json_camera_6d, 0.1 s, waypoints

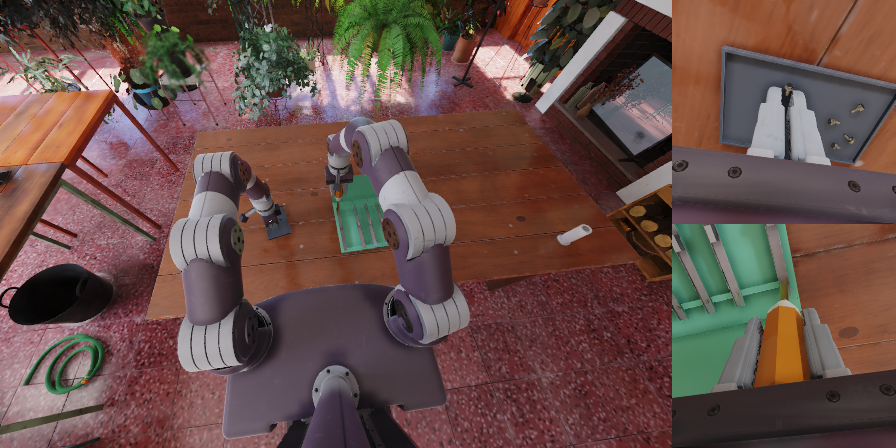R 10 -125 864, 0 50 87, -99 10 -6, 35. L -259 5 940, 0 50 87, -37 -80 47, 8. Base. Camera 1594, 0 -50 -87
{"right": {"position": [0.010, -0.125, 0.864], "rotation": [0.116, 0.861, -0.496, -0.993, 0.101, -0.058], "gripper": 0.035}, "left": {"position": [-0.259, 0.005, 0.940], "rotation": [-0.929, 0.323, -0.183, -0.371, -0.803, 0.466], "gripper": 0.008}, "base": [0.000, 0.000, 0.000]}

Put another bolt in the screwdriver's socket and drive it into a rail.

{"right": {"position": [0.010, -0.123, 0.868], "rotation": [0.117, 0.862, -0.494, -0.993, 0.100, -0.062], "gripper": 0.025}, "left": {"position": [-0.259, 0.005, 0.941], "rotation": [-0.929, 0.324, -0.181, -0.371, -0.803, 0.467], "gripper": 0.009}, "base": [0.000, 0.000, 0.000]}
